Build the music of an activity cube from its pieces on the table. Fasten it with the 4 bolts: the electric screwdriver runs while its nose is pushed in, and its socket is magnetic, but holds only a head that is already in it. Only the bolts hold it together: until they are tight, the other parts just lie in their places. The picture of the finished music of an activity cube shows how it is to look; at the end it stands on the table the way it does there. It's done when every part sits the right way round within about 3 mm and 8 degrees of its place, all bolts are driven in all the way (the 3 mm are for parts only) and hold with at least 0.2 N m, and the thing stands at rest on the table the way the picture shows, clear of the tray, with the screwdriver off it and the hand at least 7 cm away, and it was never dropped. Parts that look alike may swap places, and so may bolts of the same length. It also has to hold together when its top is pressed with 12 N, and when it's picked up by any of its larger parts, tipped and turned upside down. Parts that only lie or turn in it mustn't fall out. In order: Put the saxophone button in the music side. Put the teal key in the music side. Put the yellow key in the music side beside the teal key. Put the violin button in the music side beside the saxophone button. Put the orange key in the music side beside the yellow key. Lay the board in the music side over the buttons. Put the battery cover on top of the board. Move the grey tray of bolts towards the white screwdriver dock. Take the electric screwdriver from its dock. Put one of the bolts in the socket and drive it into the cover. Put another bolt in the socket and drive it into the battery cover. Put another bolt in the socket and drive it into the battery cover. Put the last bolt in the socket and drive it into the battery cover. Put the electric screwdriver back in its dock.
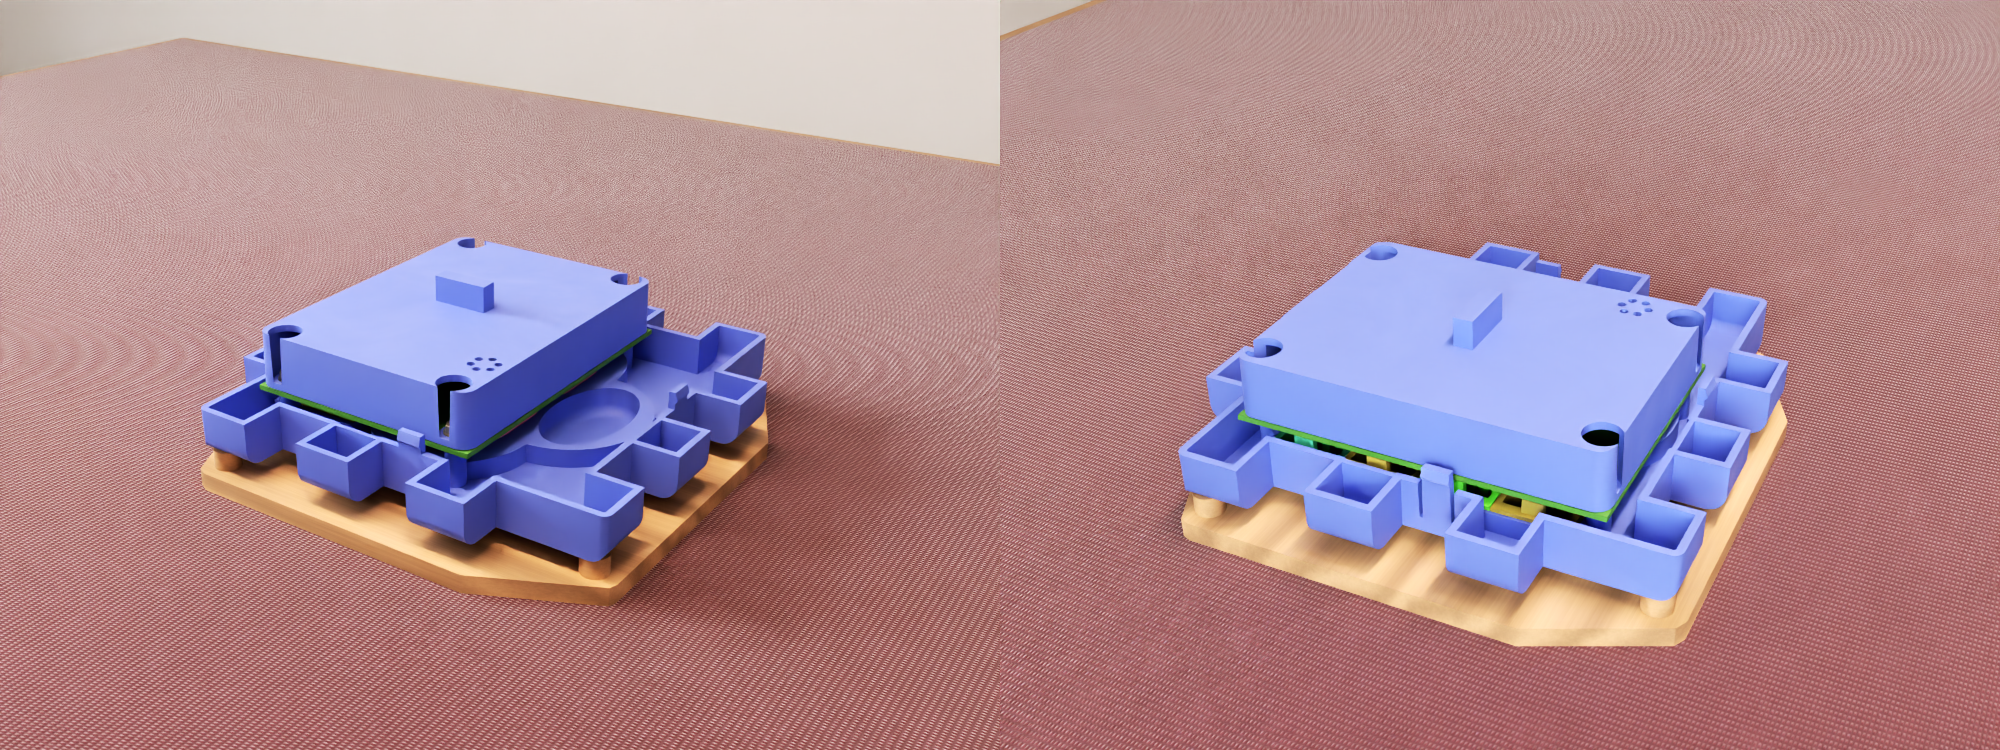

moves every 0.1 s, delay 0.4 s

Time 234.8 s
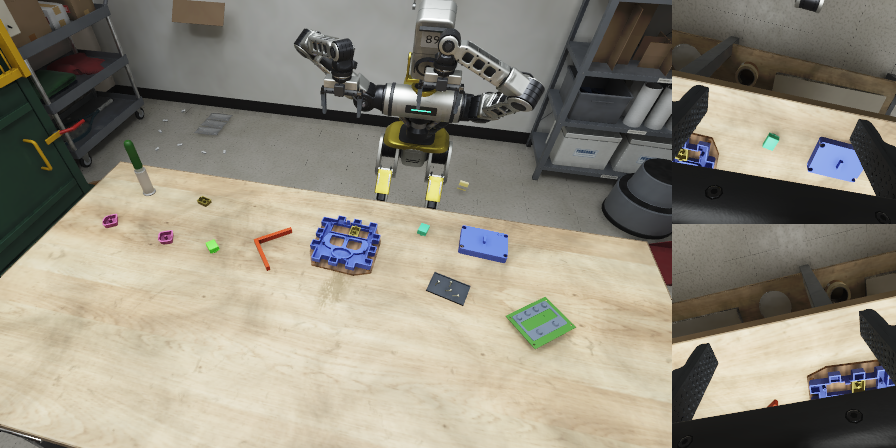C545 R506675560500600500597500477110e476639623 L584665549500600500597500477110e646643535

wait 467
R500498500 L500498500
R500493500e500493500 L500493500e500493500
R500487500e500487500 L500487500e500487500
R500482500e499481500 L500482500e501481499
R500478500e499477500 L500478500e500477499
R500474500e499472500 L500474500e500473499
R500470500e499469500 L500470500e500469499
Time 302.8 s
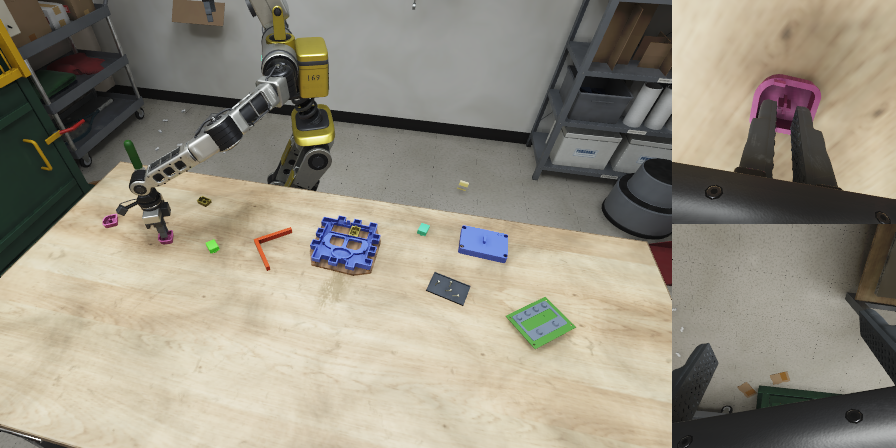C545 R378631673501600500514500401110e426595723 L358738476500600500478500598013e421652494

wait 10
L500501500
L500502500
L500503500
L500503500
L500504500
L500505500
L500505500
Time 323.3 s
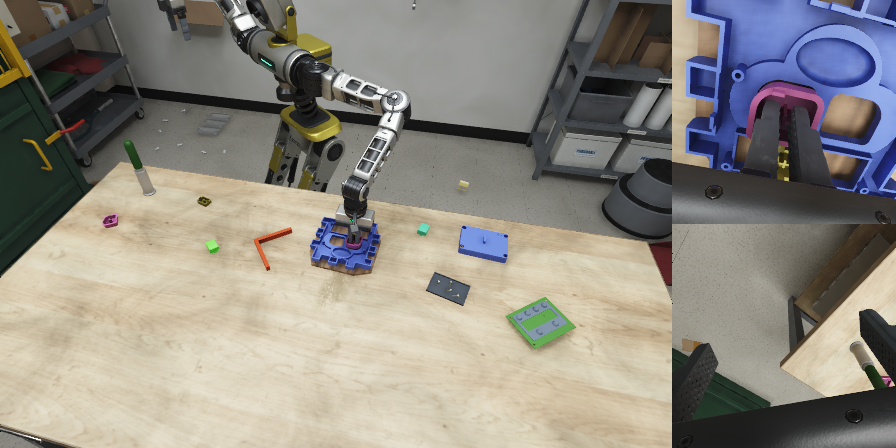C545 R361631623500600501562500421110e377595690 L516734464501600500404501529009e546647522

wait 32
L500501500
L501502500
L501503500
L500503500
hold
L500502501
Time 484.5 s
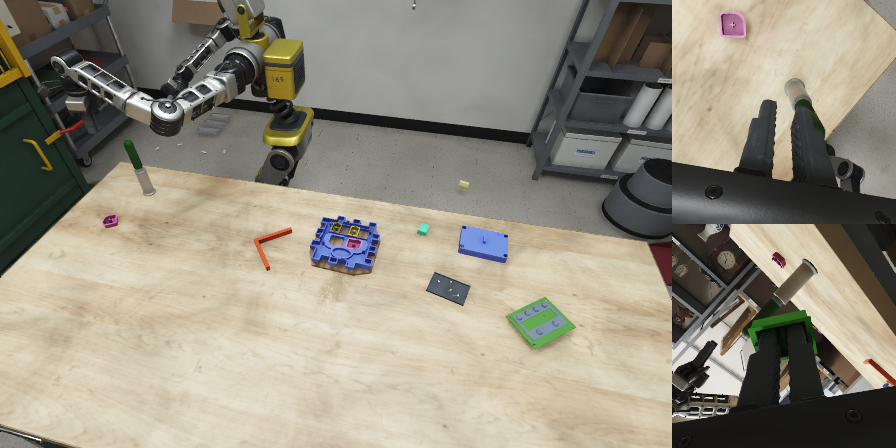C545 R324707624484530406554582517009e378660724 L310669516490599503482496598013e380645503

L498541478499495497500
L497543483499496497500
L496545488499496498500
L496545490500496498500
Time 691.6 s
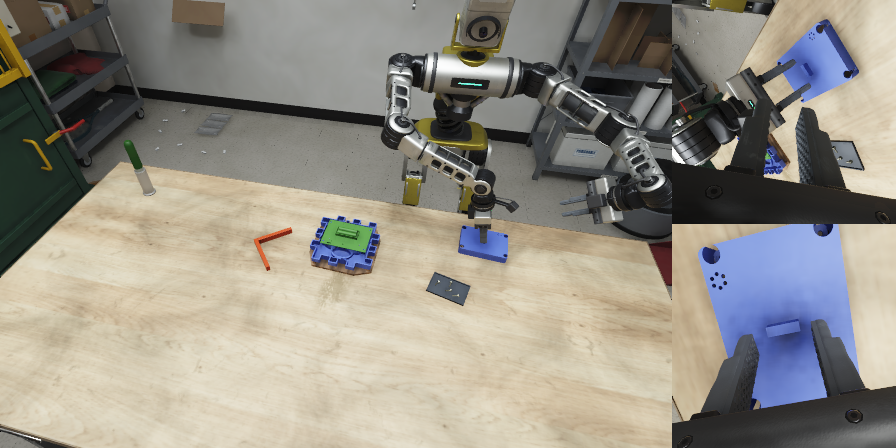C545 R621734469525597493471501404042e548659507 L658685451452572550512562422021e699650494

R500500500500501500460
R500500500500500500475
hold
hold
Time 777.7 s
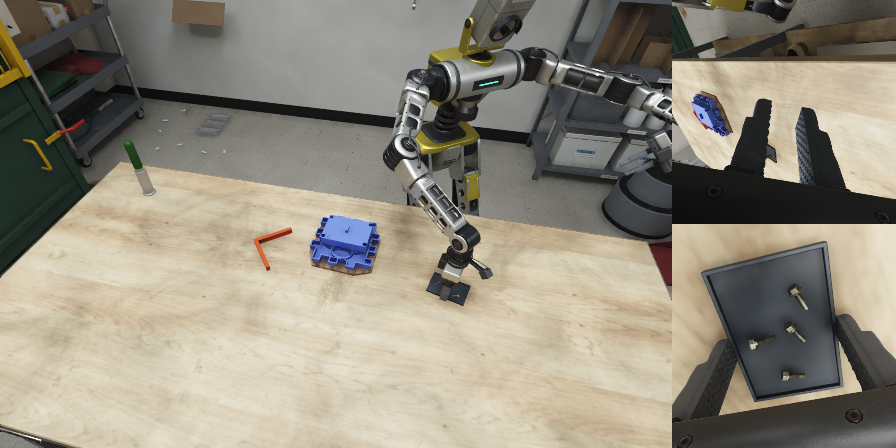C545 R585744426499600500453500412078e547659479 L722685495432572516552562441021e734649554

hold
hold
hold
hold
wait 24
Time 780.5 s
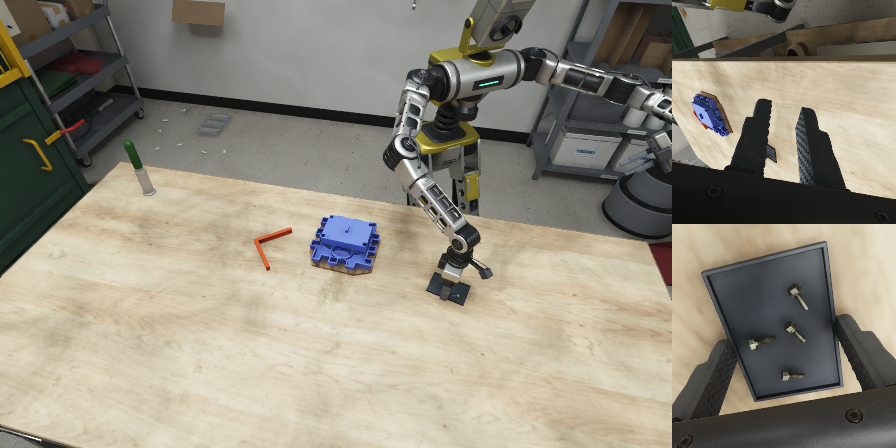C545 R585744426499600500453500412078e547659479 L722685495432572516552562441021e734649554

hold
hold
hold
hold
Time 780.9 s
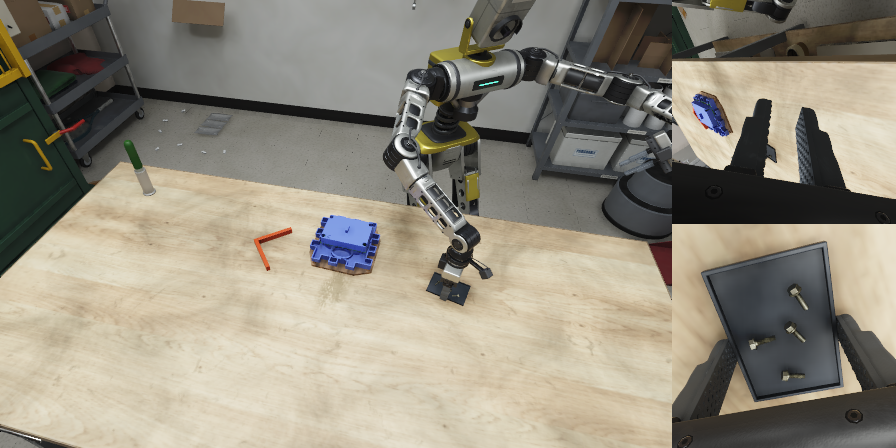C545 R585744426499600500453500412078e547659479 L722685495432572516552562441021e734649554

hold
hold
hold
hold
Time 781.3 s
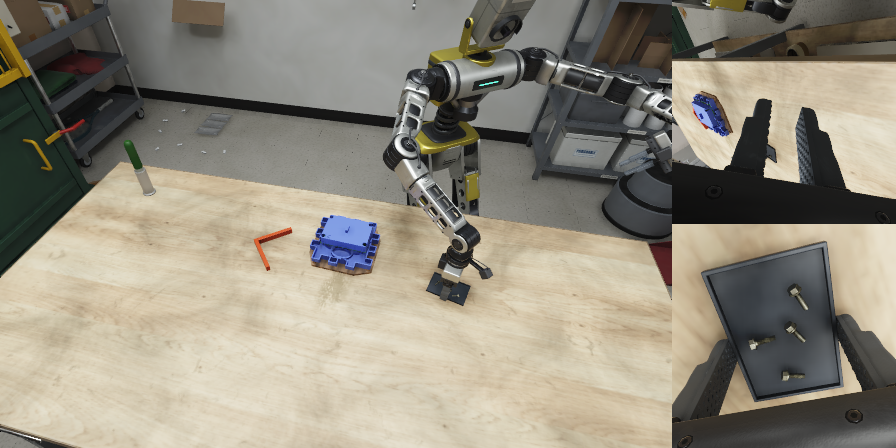C545 R585744426499600500453500412078e547659479 L722685495432572516552562441021e734649554

hold
hold
hold
hold
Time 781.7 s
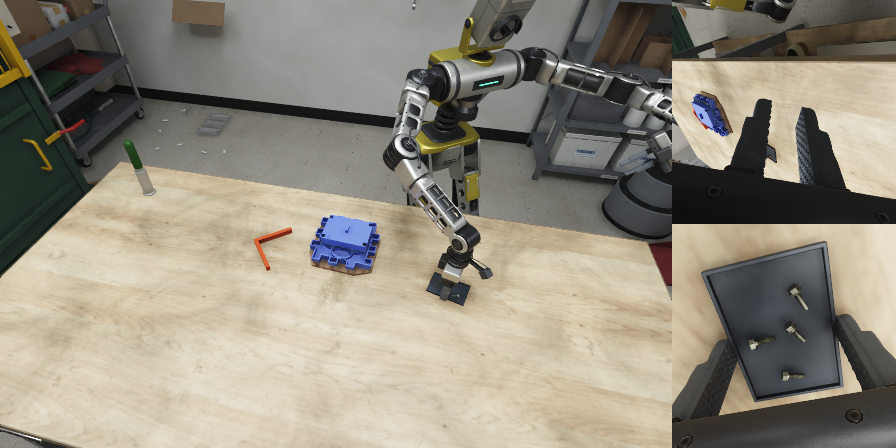C545 R585744426499600500453500412078e547659479 L722685495432572516552562441021e734649554

hold
hold
hold
hold
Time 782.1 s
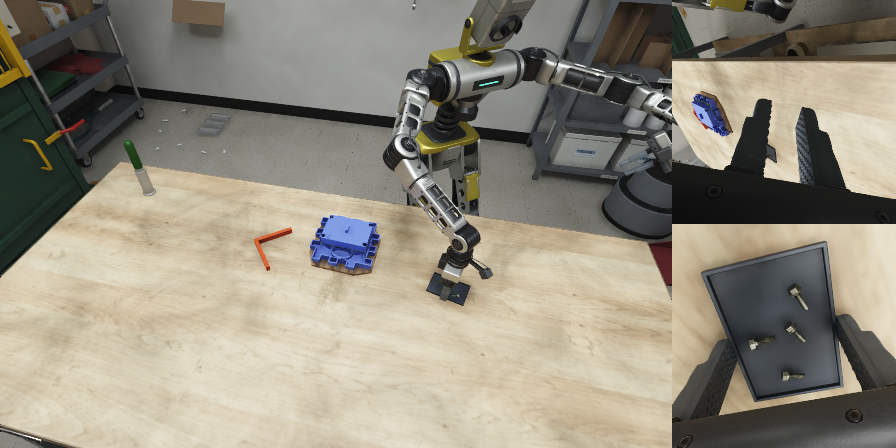C545 R585744426499600500453500412078e547659479 L722685495432572516552562441021e734649554

hold
hold
hold
hold
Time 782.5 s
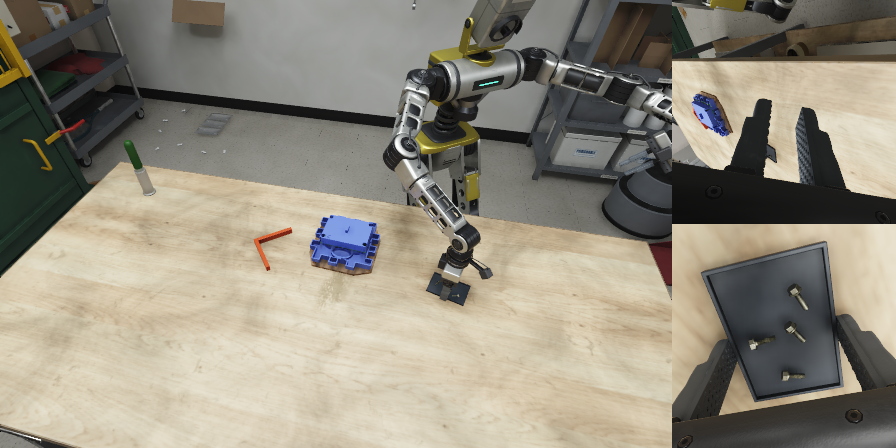C545 R585744426499600500453500412078e547659479 L722685495432572516552562441021e734649554

hold
hold
hold
R500499500
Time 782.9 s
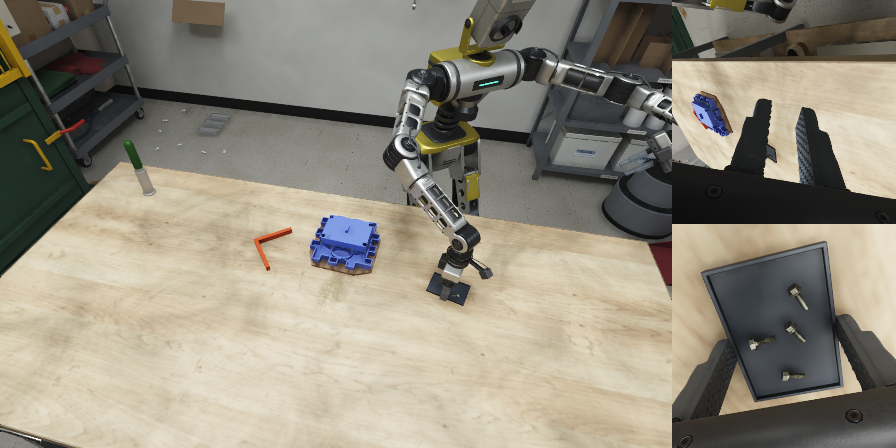C545 R585744426499600500453500412078e547659479 L722685495432572516552562441021e734649554

R500498500
R500495500
R500489500
R501482500
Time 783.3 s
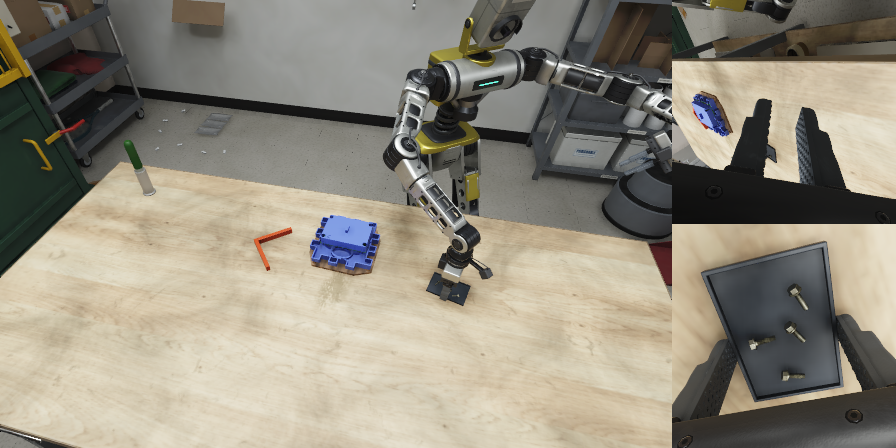C545 R585744426499600500453500412078e547659479 L722685495432572516552562441021e734649554

R501476501
R501471504
R503469508
R505469512
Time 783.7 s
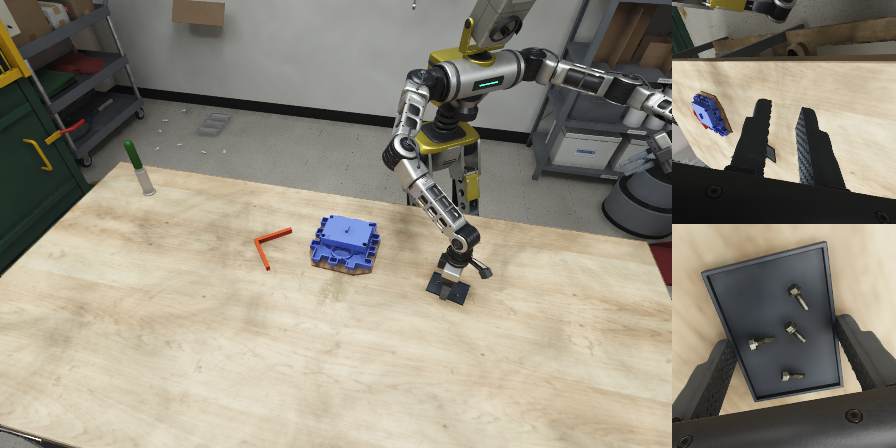C545 R585742426499600501453500412078e546657479 L721685495432572516552562441021e734649554

R507472517
R509475521
R509479523
R509482524e490489504
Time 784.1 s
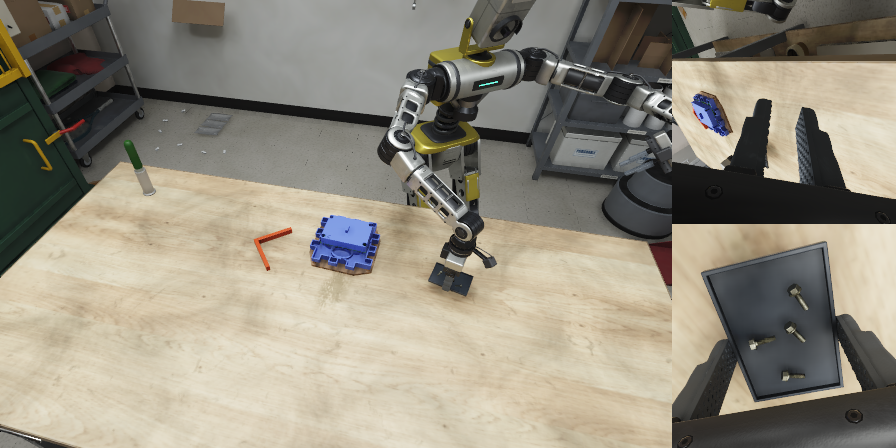C545 R586731429499600500453500412078e540651480 L721685495432572516552562441021e734649554

R509483524
R508483525
R508483526
R508482526
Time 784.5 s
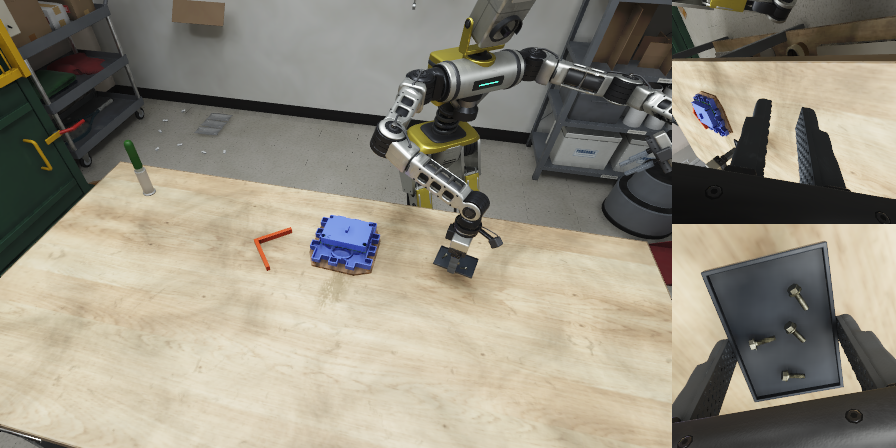C545 R589721438499600500453500412078e535646482 L721685495432572516552562441021e734649554

R507482524
R505484520
R504489515
R503492509
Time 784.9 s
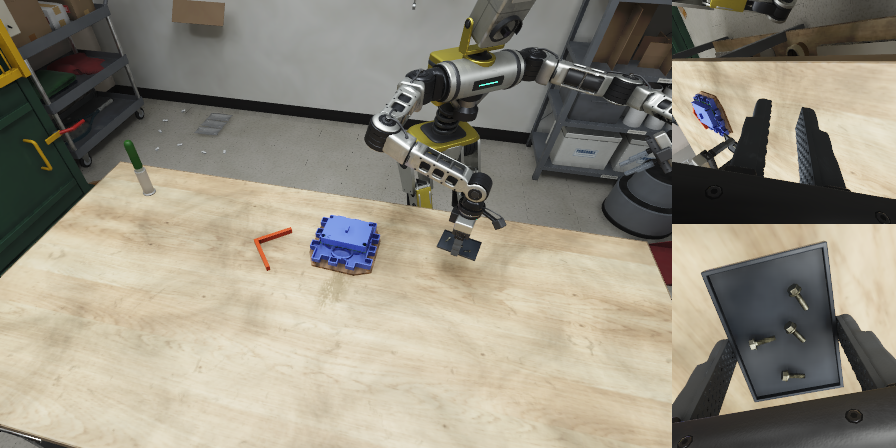C545 R593715449499600500453500412078e532643484 L721685495432572516552562441021e734649554

hold
R501497501
hold
hold
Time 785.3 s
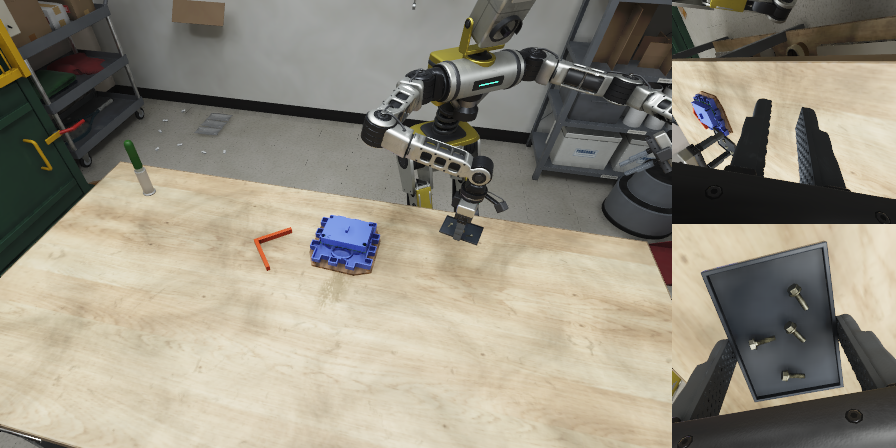C545 R595710457499600500453500412078e530642485 L721685495432572516552562441021e734649554

hold
hold
hold
R499496501 L499500500 B500500497
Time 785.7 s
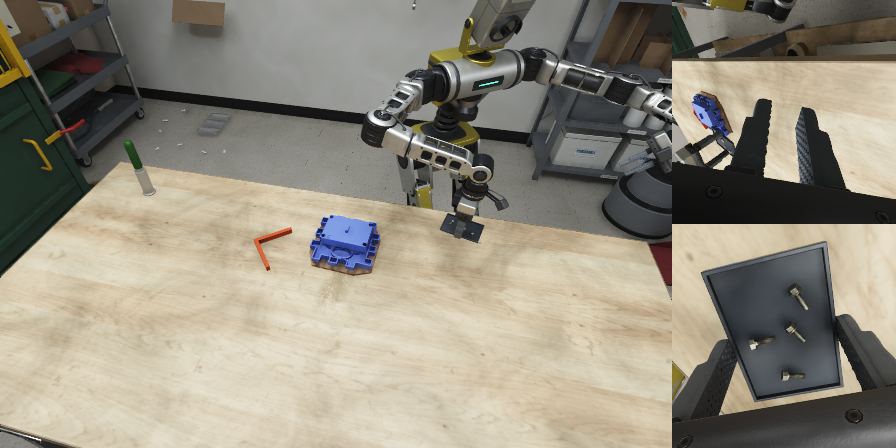C545 R595710457499600500453500412078e530642485 L721685495432572516552562441021e734649554

R497496501500501500500 L498500498500501500500 B500500493
R494497501500502499500 L496500495 B500500487
R492498501500502499500 L494500493500502500500 B500500482
R490497502500502500500 L492500493500502500500 B500500478
R491497503500502500500 L492499493500502500500 B500500473
R491497503500502500500 L493499493500502500500 B500500468
R491497503500502500500 L492500493500503500500 B500500464
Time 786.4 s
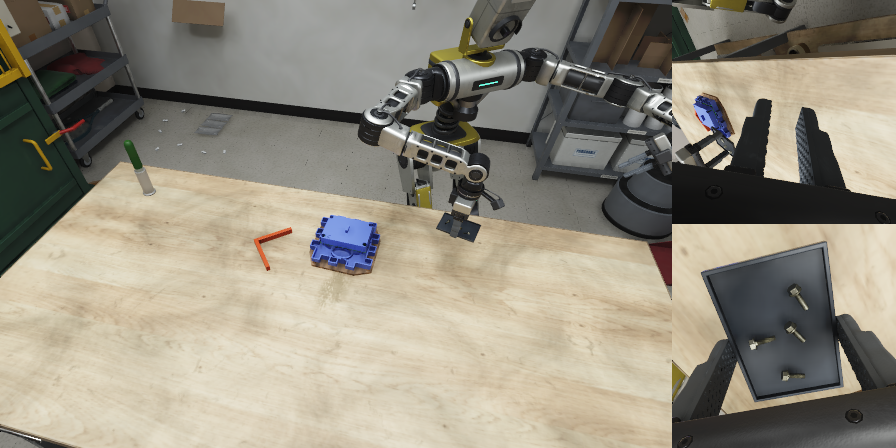C545 R591710458499600500450500413078e527642487 L719685491433572518550562439021e732649550

R491497503500502500500 L492500493 B500500459
R491497503500502500500 L493500494500502500500 B500500455
R491497504500502500500 L493500495499502500500 B500500451
R492497504500502500500 L492499495499502500500 B500500447
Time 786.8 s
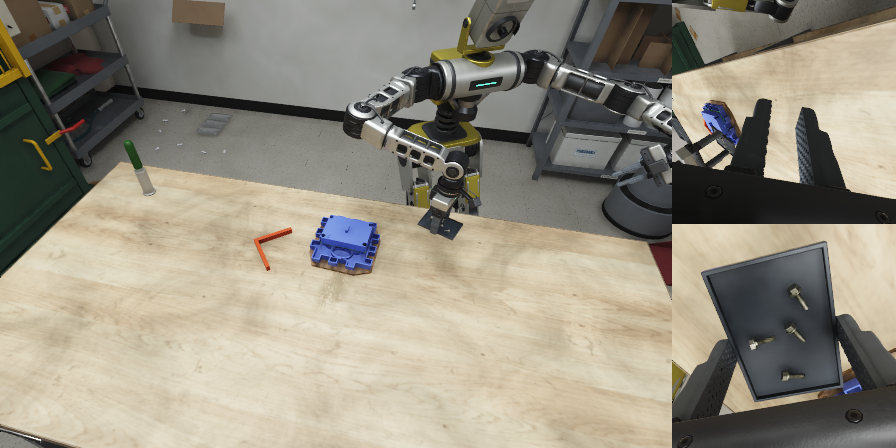C545 R575710462500600501439500421078e513642501 L706685478436572527541562433021e723649531

R493497504500502500500 L492499495500502500500 B500500443
R493497504500502500500 L492500496500502500500 B500500439
R494497504500502501500 L493500497e491494495 B500500435
R495497505 L493500498500501500500 B500500432
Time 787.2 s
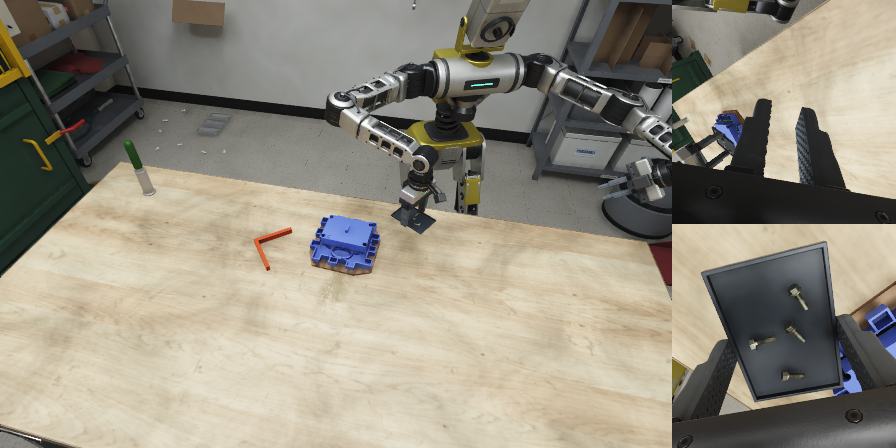C545 R557710469500600501428500431078e503642514 L689685466440572536531562428021e714648518

R496497505499501500500 L493500498500502500500 B500500430
R496498505500502500500 L494501498 B500500427
R496496504e498505506 L494499498499501500500 B500500424
R496497504500501500500 L495499500499501500500 B500500422
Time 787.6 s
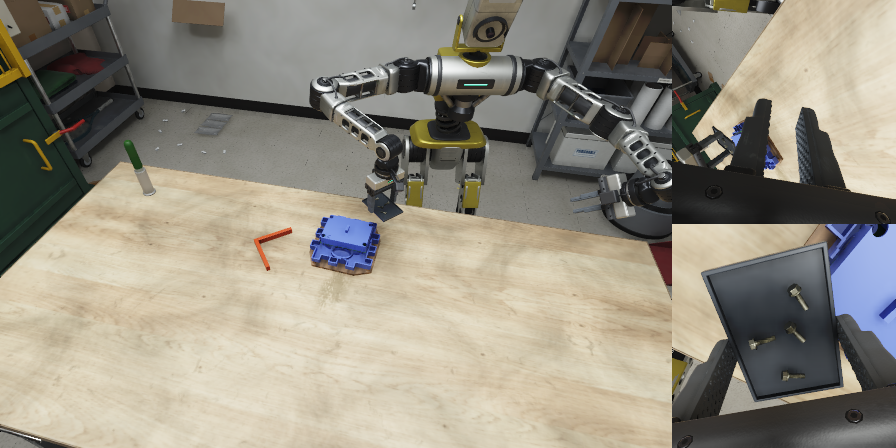C545 R532710486499600501413500450078e488641545 L659684451451572549513562423021e689646494

R497497504500501500500 L495499500 B500500420
R499496504 L496499500500501500500e490492500 B500500419
R499497504500501500500e500499504 L496500500 B500500417
R499498503 L497500501 B500500416
